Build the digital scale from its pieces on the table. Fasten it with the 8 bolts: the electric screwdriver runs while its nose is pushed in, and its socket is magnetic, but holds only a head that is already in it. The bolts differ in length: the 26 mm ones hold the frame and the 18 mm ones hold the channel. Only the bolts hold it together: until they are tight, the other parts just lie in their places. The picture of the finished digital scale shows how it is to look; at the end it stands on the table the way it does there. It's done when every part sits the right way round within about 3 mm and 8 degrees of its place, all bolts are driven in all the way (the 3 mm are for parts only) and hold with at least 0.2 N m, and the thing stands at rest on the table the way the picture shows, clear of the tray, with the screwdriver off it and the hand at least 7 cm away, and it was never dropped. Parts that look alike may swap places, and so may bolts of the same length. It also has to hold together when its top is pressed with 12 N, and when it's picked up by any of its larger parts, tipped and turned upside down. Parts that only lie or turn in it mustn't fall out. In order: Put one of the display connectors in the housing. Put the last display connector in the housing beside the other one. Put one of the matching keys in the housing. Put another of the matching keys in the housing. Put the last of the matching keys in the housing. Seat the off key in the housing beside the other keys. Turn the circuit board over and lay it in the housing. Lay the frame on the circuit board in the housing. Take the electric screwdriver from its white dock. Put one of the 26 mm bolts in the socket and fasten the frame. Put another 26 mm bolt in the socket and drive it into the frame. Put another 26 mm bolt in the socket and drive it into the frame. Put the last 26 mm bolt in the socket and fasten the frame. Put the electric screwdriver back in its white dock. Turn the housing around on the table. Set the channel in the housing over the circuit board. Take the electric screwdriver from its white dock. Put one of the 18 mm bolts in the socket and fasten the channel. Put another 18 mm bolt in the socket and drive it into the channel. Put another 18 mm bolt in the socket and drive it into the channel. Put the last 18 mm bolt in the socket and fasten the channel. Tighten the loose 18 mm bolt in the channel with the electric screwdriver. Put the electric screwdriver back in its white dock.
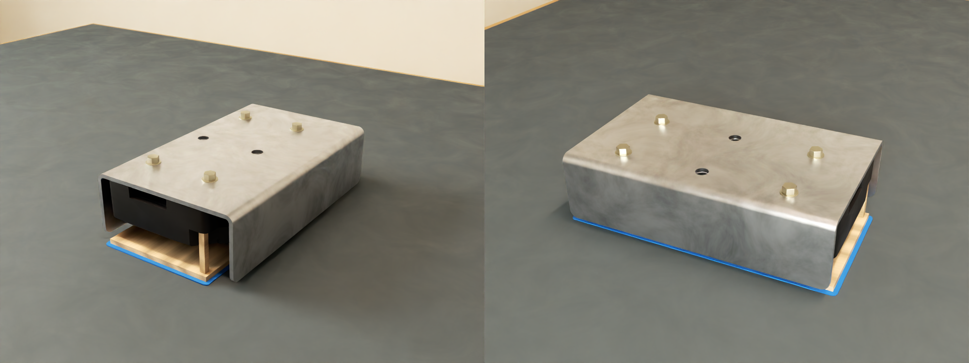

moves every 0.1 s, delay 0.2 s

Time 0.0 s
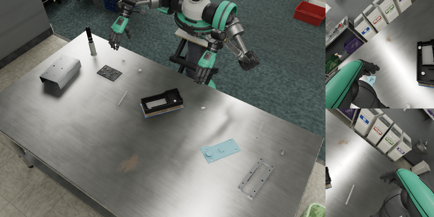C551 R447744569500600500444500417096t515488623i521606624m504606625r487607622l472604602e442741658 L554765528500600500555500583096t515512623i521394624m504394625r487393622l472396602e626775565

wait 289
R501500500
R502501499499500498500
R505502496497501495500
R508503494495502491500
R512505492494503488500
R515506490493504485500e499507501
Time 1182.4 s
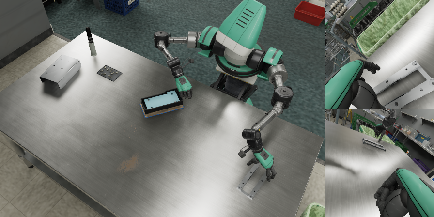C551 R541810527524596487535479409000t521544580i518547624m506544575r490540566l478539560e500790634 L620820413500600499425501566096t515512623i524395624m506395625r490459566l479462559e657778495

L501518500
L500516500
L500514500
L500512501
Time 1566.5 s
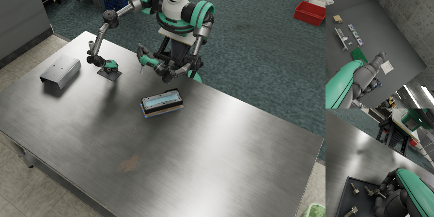C551 R416837608505600504580493559005t518533606i518561608m507543574r490540566l479539560e416771665 L476737557476461589591524535000t567405579i522459572m505461572r489464570l472458572e548799589

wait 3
Rt499501500i500499500
R501501501t500502499i500498499
R501503501t500505498i501496498m500500498r500500498l500500498
R500503501t501508496i501492496m500500497r500500497
R499503501t501512495i502489495m500500497r500500497l501500497
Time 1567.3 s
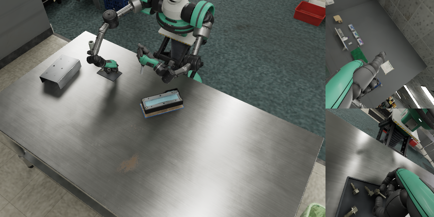C551 R416837609505600504580493559001t518535605i518559606m507543573r490540565l479539559e416771665 L476737557476461589591524535000t567405579i522459572m505461572r489464570l472458572e548799589

R499503500m500500497r500500497l501501497
Rt501505499i501494498m500500497r500500497
Rt501503499i501495498m500500497r500500497l500501498
Rt501506497i502491496m500500497r500500497l500500498
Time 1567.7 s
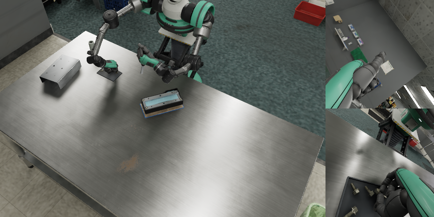C551 R416837609506600504580493559000t518541603i519556606m507543569r490540561l479540555e416772665 L476737557476461589591524535000t567405579i522459572m505461572r489464570l472458572e548799589

Rt501510494i502488493m500500497l500500498
Ri502488493m500500497r500501498l500501498
Rt501512494i501487493r500501498l500501498
Rm500501498
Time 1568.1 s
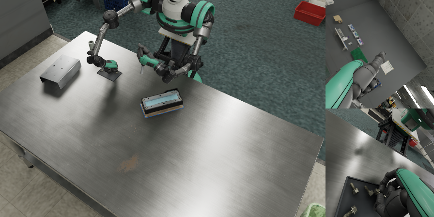C551 R416837608506600504580493559000t518541603i521555606m507543565r490541558l479541553e416772665 L476737557476461589591524535000t567405579i522459572m505461572r489464570l472458572e548799589

Rr499501499l500501499
Rm500501499
Rr500501499
Rr500501499
Rt503512494
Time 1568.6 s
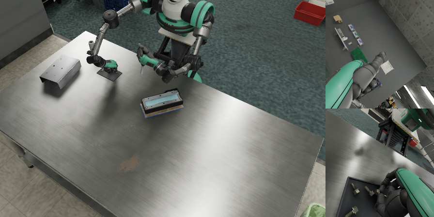C551 R416837609506600504580493559000t517541603i519555606m507545563r490543556l478542551e416772665 L476737557476461589591524535000t567405579i522459572m505461572r489464570l472458572e548799589

hold
Rr500501500
hold
Ri502487492
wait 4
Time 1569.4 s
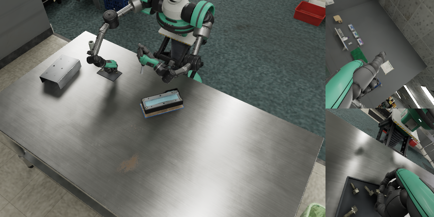C551 R416837608506600504580493559000t517541603i520556606m507545563r490543556l478542551e416772665 L476737557476461589591524535000t567405579i522459572m505461572r489464570l472458572e548799589

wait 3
Rt504511495
hold
hold
Ri502486491
hold
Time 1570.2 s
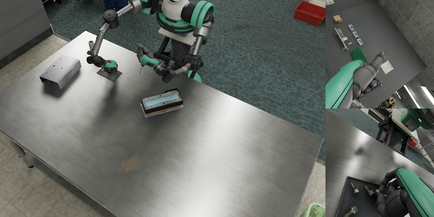C551 R416837608506600504580493559000t518541604i520556606m507545563r490543556l478542551e416772665 L476737557476461589591524535000t567405579i522459572m505461572r489464570l472458572e548799589

hold
hold
Rt503509496i503489493
R500504501t502506498i502491495
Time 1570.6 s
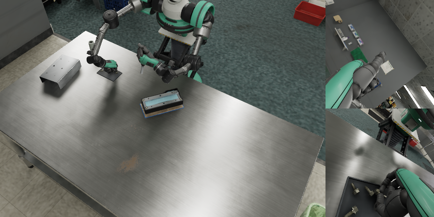C551 R416837609506600504580493559000t518541604i519555606m507545563r490543556l478542551e416772665 L476737557476461589591524535000t567405579i522459572m505461572r489464570l472458572e547799589

Rt502503500i501494497m500500502r500499501l501499501
Rt501500501i500497498m500500503r500499502l501499502
Rt501499501i500498499m500499504r500499504l501498503
Rt500500501m500499504r500499504l500499503
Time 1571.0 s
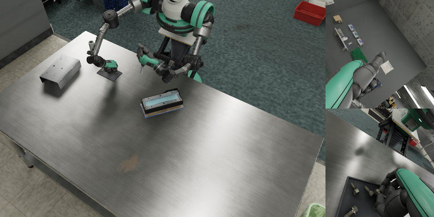C551 R416837609505600504580493559000t518540604i519555606m507545564r490542557l478542552e416772665 L476737557476461589591524535000t567405579i522459572m505461572r489464570l472458572e548799589

Rt500502500i500497499
hold
Rt501504499i501496499
Ri501495498
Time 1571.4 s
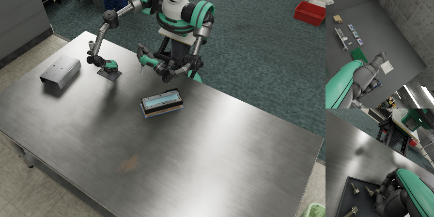C551 R416837609506600504580493559000t519539605i519555606m507543568r490541561l478540555e416772665 L476737557476461589591524535000t567405579i522459572m505461572r489464570l472458572e548799589

Rt501505499r500500499
Rt501505498i501494497m500500499
R500502501t500506498i501493497l500500499
R500495501t500507497
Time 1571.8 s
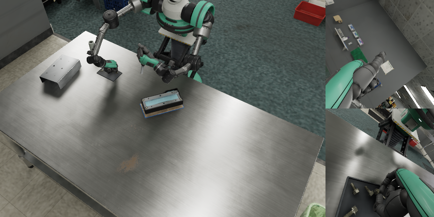C551 R416837609506600504580493559000t519540605i519555606m507543569r490541561l478540555e416772665 L476737557476461589591524535000t567405579i522459572m505461572r489464570l472458572e548799589

R500486501499501500500t501507497i502492496m500501499r500500499
R502477499499504501500t501508496i502491495
R504474498499509501500t501509496i501490494m500500499r500501499l501500499
R508477496498517501500t501510495i501489493
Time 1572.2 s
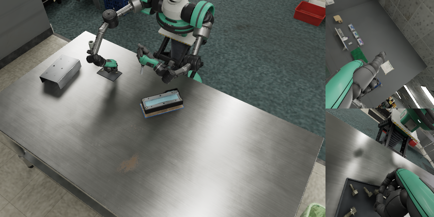C551 R416833609505600503581494558000t519540605i520555607m507544567r490541560l478540554e414769668 L476737557476461589591524535000t567405579i522459572m505461572r489464570l472458572e547799589

R510480495497523501500m500500499r500501499l500501499e487492523
R511480495497526500500t503512494i498489492m500500499
R511480495497527500500r499500499
R511480494496527501500t503513493m500500499l500500499
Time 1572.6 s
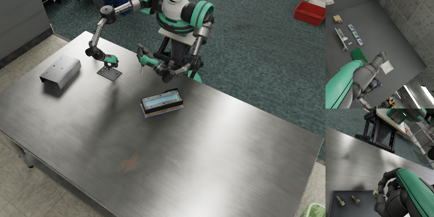C551 R419824606504600499594497534000t517540605i519554607m507544566r490542559l479541553e409766676 L476737557476461589591524535000t567405579i522459572m505461572r489464570l472458572e548799589

R512481494496527501500t503513492i503487491m500501498r500500499e491492528
R513481494496527501500t503514492r500501499
R513481494496527501500i503486490r500501499
R512481493496527501500t502515491r500501499l500501499
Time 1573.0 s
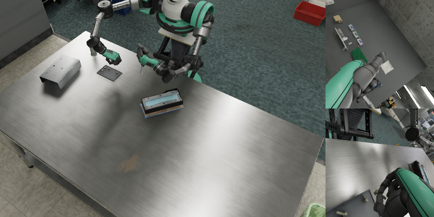C551 R424815603500600493600499494000t518540606i519554607m507545564r490542558l478541552e405763688 L476737557476461589591524535000t567405579i522459572m505461572r489464570l472458572e548799589

R511481492497527501500i503485489m500500499r500500499
R512481492497527500500r500500499e497489518
R513482493497527500500
R513483492498527499500
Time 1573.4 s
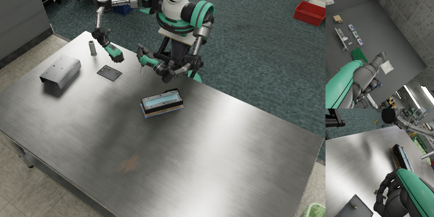C551 R429807600495599490589500455000t518540606i519554607m507545563r490543557l478542551e403759697 L476737557476461589591524535000t567405579i522459572m505461572r489464570l472458572e547799589

R513484490499527497500t503515491
R513485489501526495500
R514486489502526494500
R515488488503526492500e501489492
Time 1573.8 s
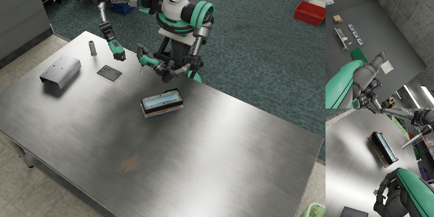C551 R435800596493599490564497423000t518540606i519554607m507545563r490543556l478542551e403756699 L476737557476461589591524535000t567405579i522459572m505461572r489464570l472458572e547800589

R515489487503525490500
R515490487503524489500
R515491487504524488500
R514492487505524487500
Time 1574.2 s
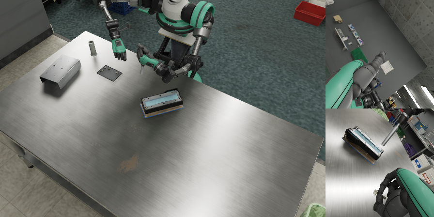C551 R442795591504600496530495405000t519540606i519554607m507545563r490543556l478542551e404752694 L476737557476461589591524535000t567405579i522459572m505461572r489464570l472458572e547800589

R514493486505523486500
R515495485505521484500i503485489e504495485
R514497485504519483500
R514500485504518481500
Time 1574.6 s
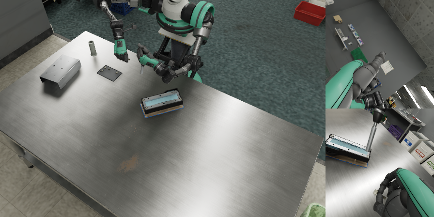C551 R449792585523597499495501400000t519540606i519554607m507545563r490543556l478542551e405750687 L476737557476461589591524535000t567405579i522459572m505461572r489464570l472458572e548799589

R513504484505516479500
R512506483504513477500
R511509483503511476500
R511511485502509475500
